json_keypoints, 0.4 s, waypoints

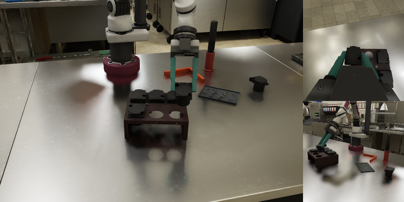R 534 116 161, 58 -17 -80, -32 -95 -3, 49. Camera 1201 -133 531, -84 19 -51, 22 98 1
{"arm": {"points": [464.5, 136.5, 256.6, 544.6, 149.4, 161.6, 522.7, 83.4, 159.6]}}

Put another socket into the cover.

{"arm": {"points": [461.0, 119.9, 230.3, 545.5, 127.8, 140.5, 530.3, 70.3, 140.8]}}
